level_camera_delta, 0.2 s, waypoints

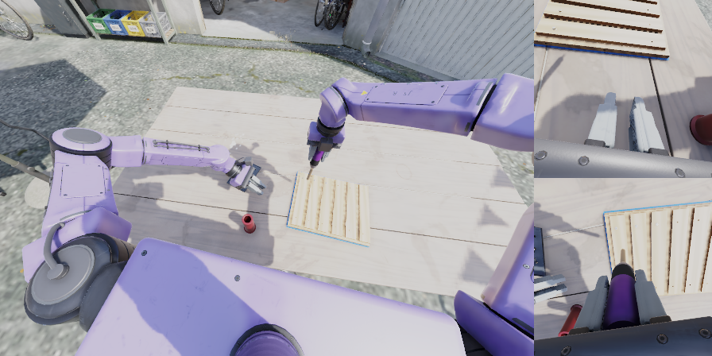R 166 473 362, 0 100 0, 99 0 -16, 31. L -25 647 326, 71 64 -28, -35 -1 -94, 20. Base. Camera 1469, 0 86 51, 100 0 0

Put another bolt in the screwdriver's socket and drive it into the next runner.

R562515501500500500490 L457506498512483542487 B500500500
